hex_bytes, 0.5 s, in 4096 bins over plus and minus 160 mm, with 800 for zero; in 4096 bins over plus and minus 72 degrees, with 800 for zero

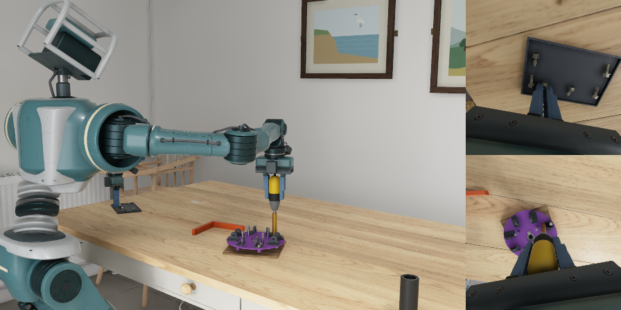R 131 375 1694, 1 100 1, 95 -1 -33, 36. L -478 527 2214, 0 100 0, 35 0 -94, 4. Base. Camera 543, 0 14 99, 100 0 0

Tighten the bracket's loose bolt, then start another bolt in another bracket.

80E802745800800800FFF800800800800800800FFF800800800
